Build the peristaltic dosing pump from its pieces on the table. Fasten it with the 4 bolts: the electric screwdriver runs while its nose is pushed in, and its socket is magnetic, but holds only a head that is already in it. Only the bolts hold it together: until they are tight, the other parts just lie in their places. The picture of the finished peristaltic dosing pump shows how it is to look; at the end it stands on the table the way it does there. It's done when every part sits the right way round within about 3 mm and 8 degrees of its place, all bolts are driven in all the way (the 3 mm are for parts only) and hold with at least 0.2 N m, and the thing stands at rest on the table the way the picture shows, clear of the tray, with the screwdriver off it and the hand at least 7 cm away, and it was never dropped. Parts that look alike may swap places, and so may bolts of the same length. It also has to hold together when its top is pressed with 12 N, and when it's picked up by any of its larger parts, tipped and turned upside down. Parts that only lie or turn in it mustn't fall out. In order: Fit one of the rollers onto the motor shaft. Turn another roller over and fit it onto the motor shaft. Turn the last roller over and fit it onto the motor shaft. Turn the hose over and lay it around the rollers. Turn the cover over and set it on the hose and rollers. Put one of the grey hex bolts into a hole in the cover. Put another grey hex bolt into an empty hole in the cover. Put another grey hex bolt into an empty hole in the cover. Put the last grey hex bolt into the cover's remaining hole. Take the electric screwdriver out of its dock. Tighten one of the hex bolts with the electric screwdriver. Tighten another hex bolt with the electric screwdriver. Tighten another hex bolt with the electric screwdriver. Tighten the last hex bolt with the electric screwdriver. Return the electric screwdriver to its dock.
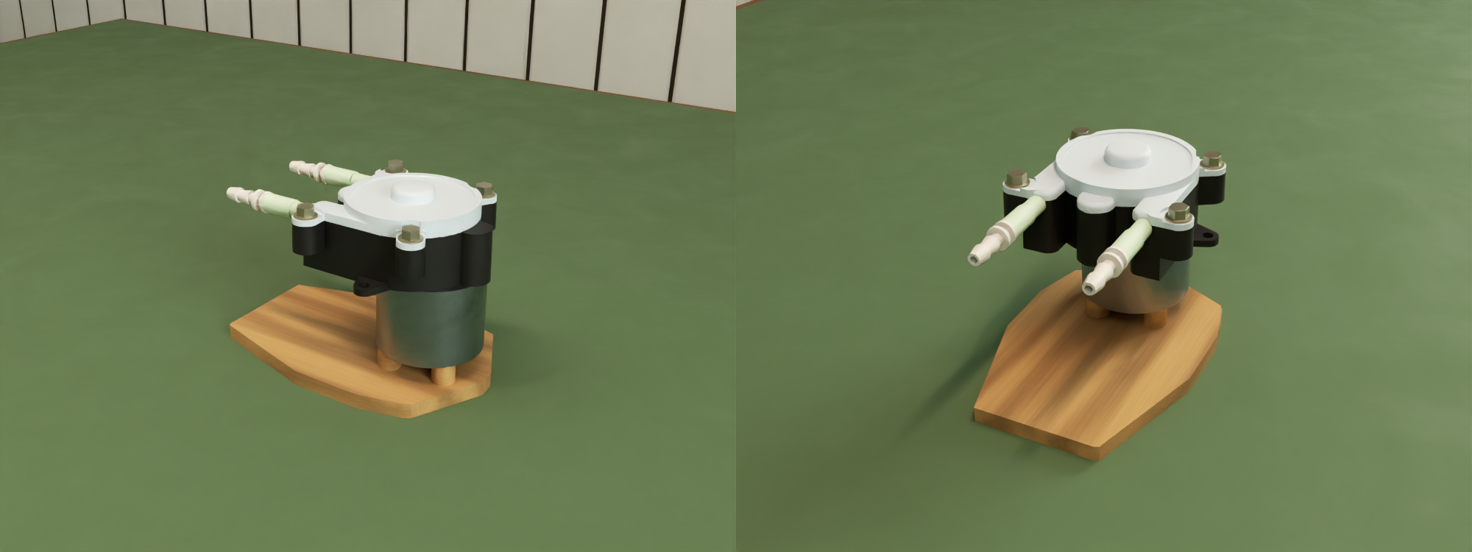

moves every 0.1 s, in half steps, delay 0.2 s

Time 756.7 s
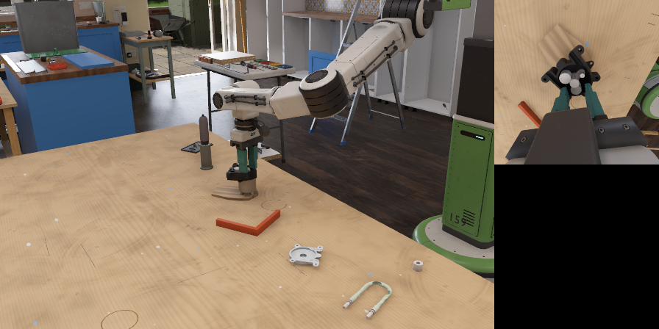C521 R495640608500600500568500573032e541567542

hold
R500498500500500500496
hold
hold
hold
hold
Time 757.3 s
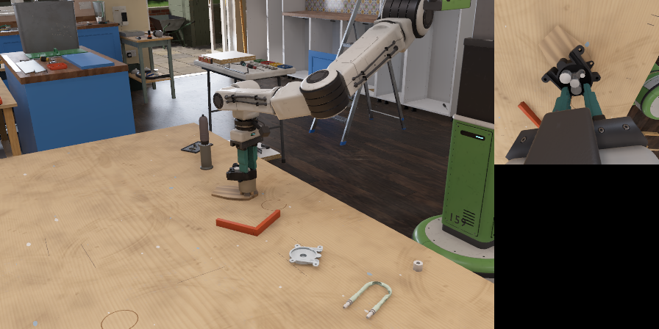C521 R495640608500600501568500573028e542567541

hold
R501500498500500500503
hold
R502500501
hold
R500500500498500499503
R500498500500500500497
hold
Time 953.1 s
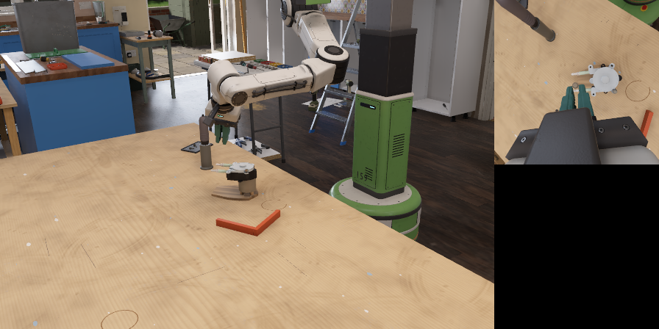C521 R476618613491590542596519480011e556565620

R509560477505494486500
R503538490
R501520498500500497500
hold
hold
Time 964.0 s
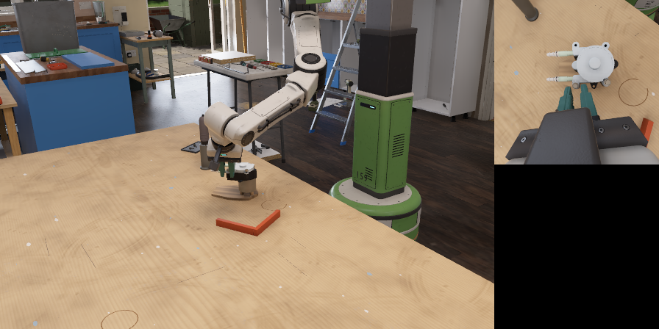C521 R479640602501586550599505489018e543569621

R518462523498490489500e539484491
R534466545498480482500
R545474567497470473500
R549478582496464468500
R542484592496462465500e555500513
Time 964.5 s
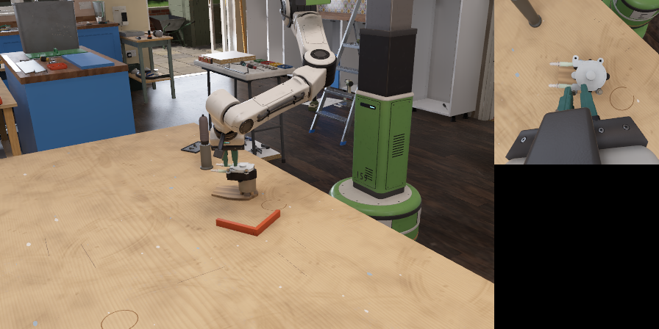C521 R483632607503587549600498497018e551567620

R535484599493462465500
R525486599491462464500
R514492597492464467500
R506494581493470473500
R501496557494478481500
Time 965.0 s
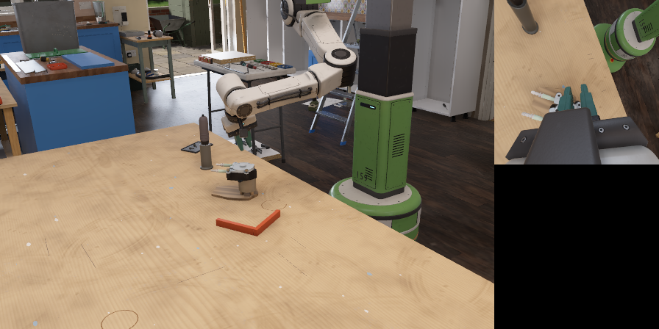C521 R493628631514588546590470532018e565568623

R499498532498488489500e492500497
R498500513
hold
R500500500500500500500
hold
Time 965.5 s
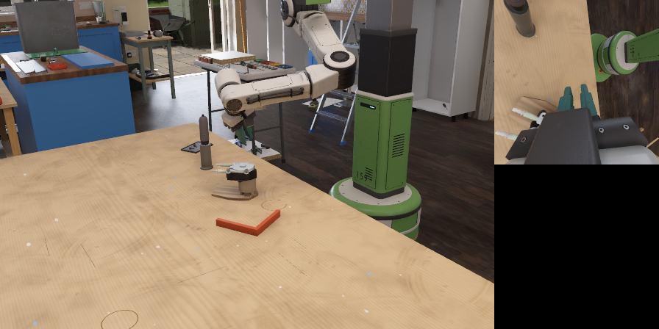C521 R494627644519587545578458548018e564569623

hold
B497496500
B490487500
B482478500
B476471500
B473466500
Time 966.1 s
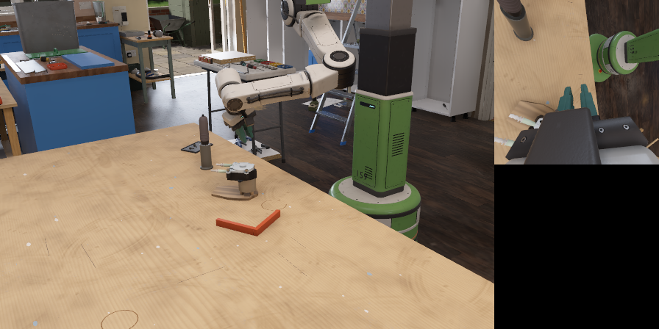C521 R494627649519587545578458548018e565569626

B472464500
B473466500
B477472500
B484479500
B492489500
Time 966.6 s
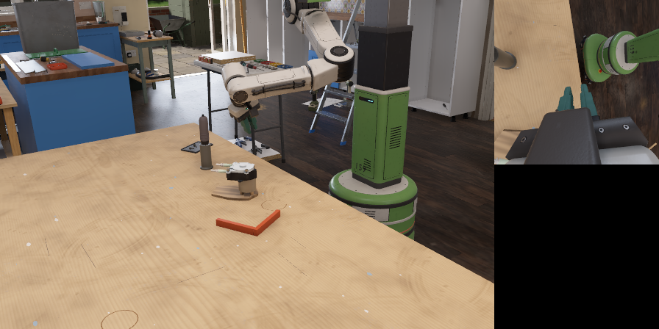C521 R498627670519587545578458548018e569569649

hold
hold
hold
hold
hold
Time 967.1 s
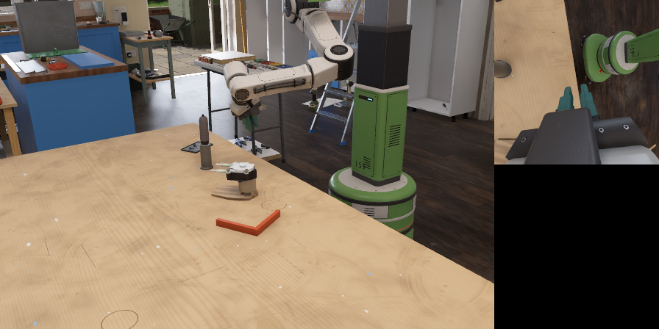C521 R499627677519587545578459548018e570569656

hold
hold
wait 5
R499500509500496497500
R495500521497492493500
R490500545493484485500
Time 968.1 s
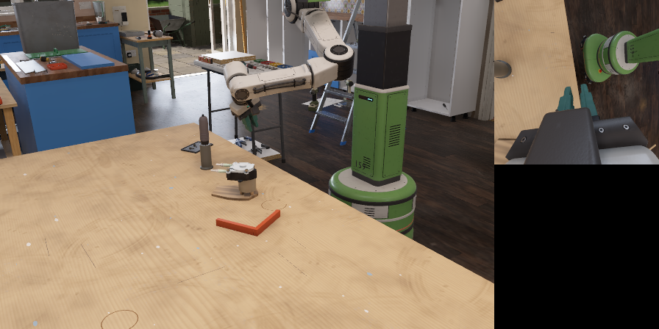C521 R499627677519587545577458548018e570569656

R483500572490472476500
R473504589487466471500
R463508592485464469500e427518499
R456510589483462468500
R450514583483462468500
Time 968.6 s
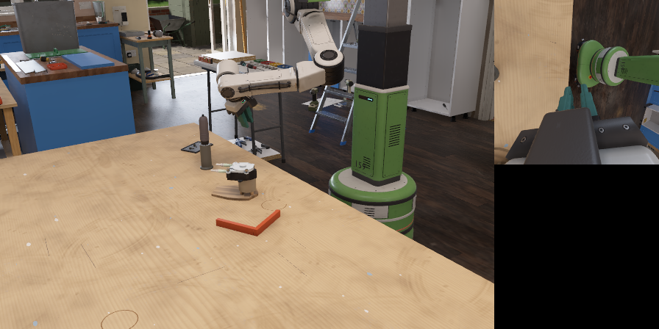C521 R494628693526587543556451566018e562573656

R444520578481464469500
R439524572479464470500
R430526566478462472500
R425528557478462472500e391512535
R419534548478464472500
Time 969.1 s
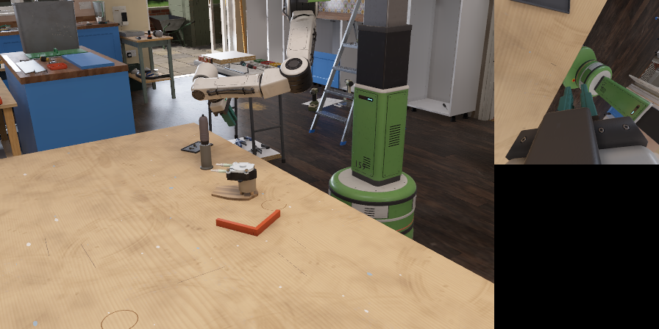C521 R479633714537585538516454587018e537578659

R414542537477464474500
R413546529474464474500
R412550520474464474500
R414550510473466476500
R420548499472468477500
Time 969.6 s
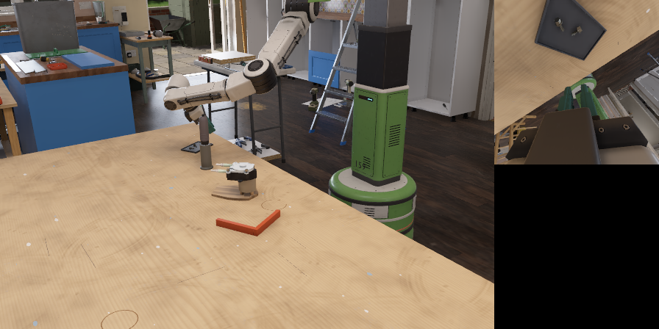C521 R459642724546582535479472594018e507581672

R433538494476472482500
R451526492484480488500
R473514493492490494500
R489504495
hold
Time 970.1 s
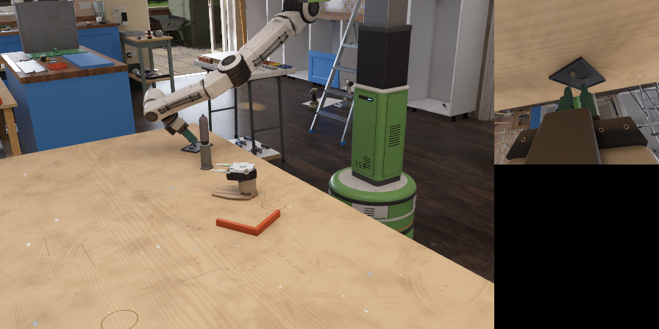C521 R440653725554578531451499587018e485579691

hold
hold
R500500500
hold
R500500500
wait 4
R500504500500502500500
R501510498500506500500
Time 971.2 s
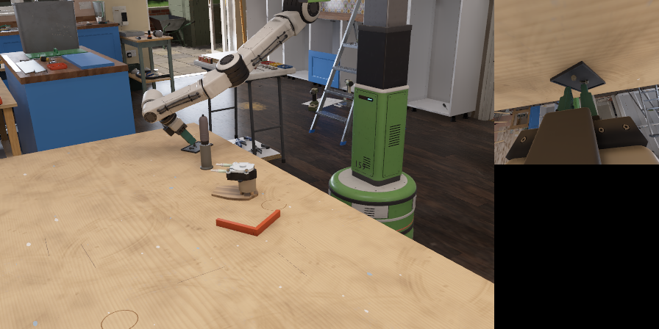C521 R439654724554579531451500587018e484579692

R501518498500510500500
R500522497499512502500
R500520500499508502500
R500514500500504500500
hold
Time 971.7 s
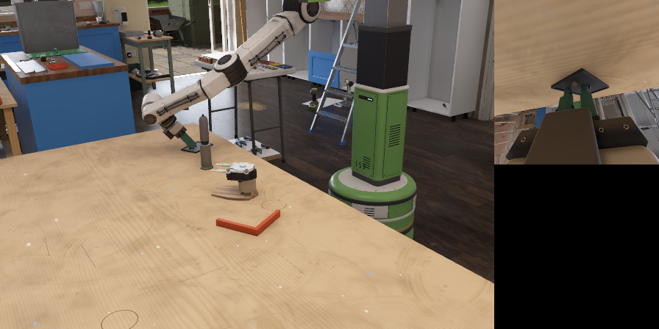C521 R439658724555579527457500590018e482579695

hold
hold
R498500499500500500482
hold
R500498500
hold
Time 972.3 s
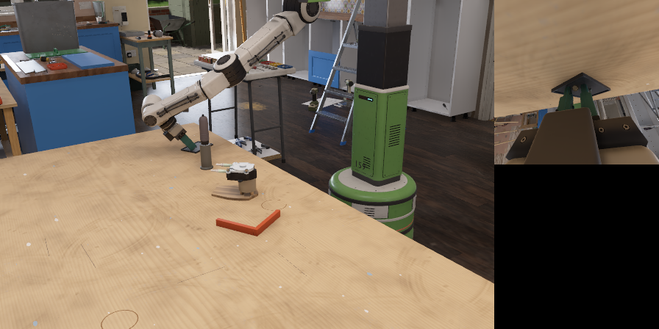C521 R439659724556579526458500591018e481579697

hold
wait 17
R500496500
R501488498499500502500e501488488
R501472496498500503500
R505448489495500506500
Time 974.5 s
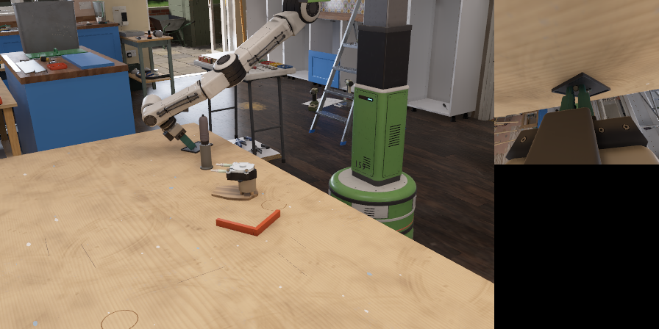C521 R439659724556579526458500591011e481579697

R512430484493500513500
R519414474492500519500
R522410466490500520500e553460413
R525408459490500520500
R528412454490500520500
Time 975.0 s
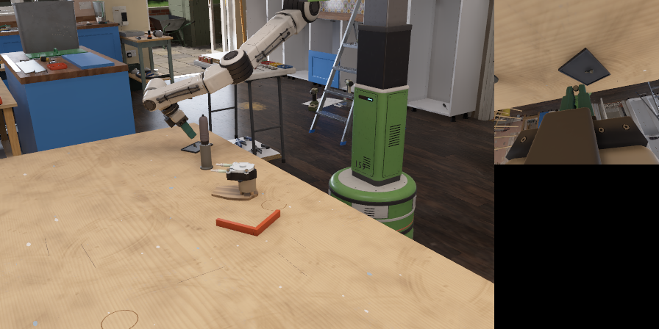C521 R441644720548585522458500591011e489573682

R532420449489500522500
R535428441489500522500e566456436
R536434432489500522500
R540438428490500520500
R542444424490498520500
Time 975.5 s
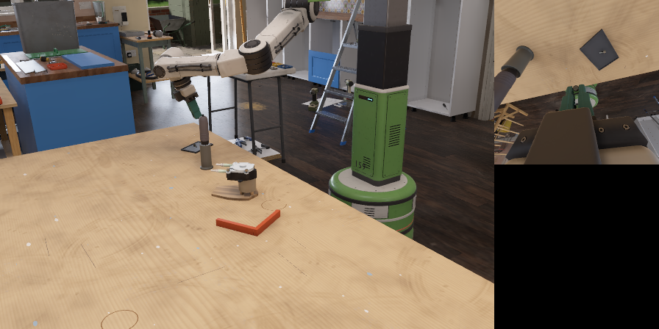C521 R449623707529595512458501591011e506562662

R546452419488498521500e595464457
R547458418489500522500
R549466415489500522500
R549474415489500522500e611480479
R550480413489500522500
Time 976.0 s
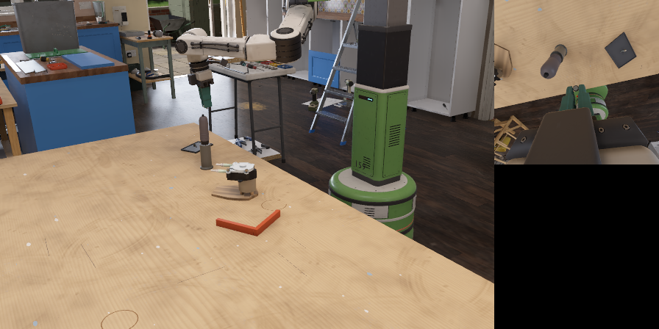C521 R461608687509600503457501590011e530553650

R550486410489500522500
R548494409488500523500e617500508
R547506411488498523500
R549514412488498523500
R547520413489500522500e605524536
